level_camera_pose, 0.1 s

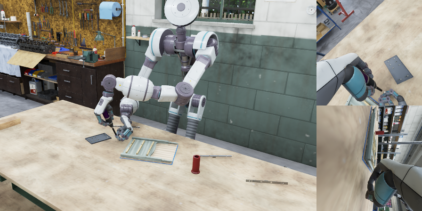R -240 826 1669, -56 56 -60, 69 -9 -72, 0, tips 24 50 133, 28 65 135, 9 55 83. L -291 670 1614, 32 90 31, 65 -44 61, 23, tips 20 -31 152, 33 -73 154, 7 -75 154. Base. Camera 1608, 1 33 94, 100 -3 0
R440707667444556440569491428000t500500500i500500500m500500500 L427668653532590531565456561023t500500500i500500500m500500500 B500500500

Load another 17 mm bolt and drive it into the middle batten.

R440707667442555440567491427000t501503499i500498500 L427668654531590531566456561008t502464487i499514495m500520490
